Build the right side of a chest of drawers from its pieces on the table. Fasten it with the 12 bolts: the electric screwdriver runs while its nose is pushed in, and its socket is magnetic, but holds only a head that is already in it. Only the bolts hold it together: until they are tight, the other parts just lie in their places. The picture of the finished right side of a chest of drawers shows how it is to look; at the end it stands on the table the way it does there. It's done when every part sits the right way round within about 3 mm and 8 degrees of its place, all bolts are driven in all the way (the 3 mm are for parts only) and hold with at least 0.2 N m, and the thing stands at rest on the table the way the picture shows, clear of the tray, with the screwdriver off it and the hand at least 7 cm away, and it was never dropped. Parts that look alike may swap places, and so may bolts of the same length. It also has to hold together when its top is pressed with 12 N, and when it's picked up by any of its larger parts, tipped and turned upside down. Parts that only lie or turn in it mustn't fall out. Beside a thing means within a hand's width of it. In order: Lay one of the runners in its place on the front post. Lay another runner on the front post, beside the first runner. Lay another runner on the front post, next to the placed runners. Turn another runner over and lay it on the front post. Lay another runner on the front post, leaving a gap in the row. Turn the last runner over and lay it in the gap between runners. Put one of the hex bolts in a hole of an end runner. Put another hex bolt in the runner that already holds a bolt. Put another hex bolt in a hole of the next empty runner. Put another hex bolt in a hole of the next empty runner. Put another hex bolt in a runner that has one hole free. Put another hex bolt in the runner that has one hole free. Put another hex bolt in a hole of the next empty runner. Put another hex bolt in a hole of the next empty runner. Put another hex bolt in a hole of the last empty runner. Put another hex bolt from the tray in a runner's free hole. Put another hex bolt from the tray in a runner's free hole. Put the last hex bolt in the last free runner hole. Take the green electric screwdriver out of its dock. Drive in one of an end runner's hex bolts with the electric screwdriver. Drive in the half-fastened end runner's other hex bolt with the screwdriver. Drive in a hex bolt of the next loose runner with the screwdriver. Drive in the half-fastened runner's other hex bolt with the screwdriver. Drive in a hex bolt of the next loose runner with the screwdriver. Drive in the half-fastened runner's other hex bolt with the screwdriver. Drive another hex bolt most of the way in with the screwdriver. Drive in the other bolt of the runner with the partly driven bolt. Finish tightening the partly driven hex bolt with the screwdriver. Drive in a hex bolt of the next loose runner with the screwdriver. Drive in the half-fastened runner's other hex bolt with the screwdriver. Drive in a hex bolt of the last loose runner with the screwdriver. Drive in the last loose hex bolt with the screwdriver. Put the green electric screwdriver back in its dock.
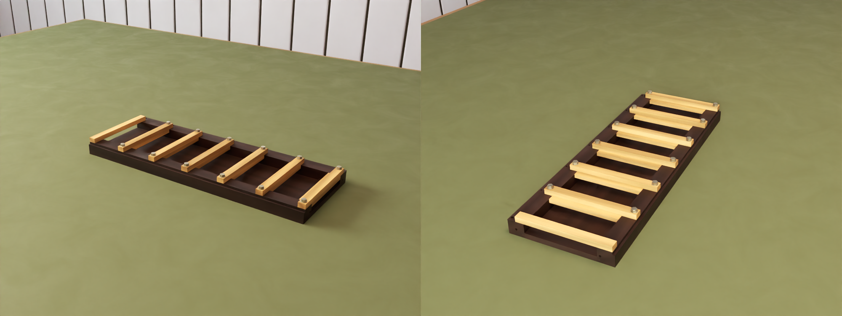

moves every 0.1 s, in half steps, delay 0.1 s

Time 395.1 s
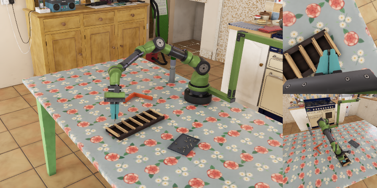C526 R464688564503588453406486468006e518619641

R467530505497514484500
R482526503499508494500
R494518501501504497500
R496512500
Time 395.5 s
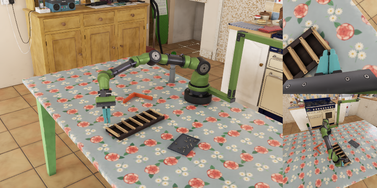C526 R456695565510586451402499478006e515633636

R497508499500500500500
hold
R500500500
hold
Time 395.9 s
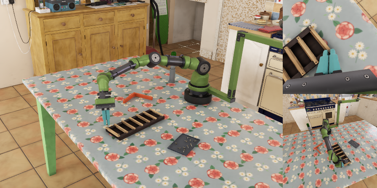C526 R456697565510586451402500479006e514635635

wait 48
R498504501
R498506501
R500506500
hold
